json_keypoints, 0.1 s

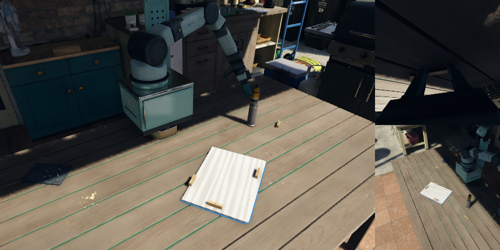R -30 611 18, 30 33 -89, -74 67 0, 57. Camera 930 -479 697, -69 47 -55, 56 83 1
{"arm": {"points": [-65.7, 570.5, 125.0, -1.2, 584.7, 17.7, -58.1, 636.4, 17.9]}}

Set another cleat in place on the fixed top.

{"arm": {"points": [-65.7, 570.5, 125.3, -16.0, 598.2, 18.0, -43.2, 623.0, 18.1]}}
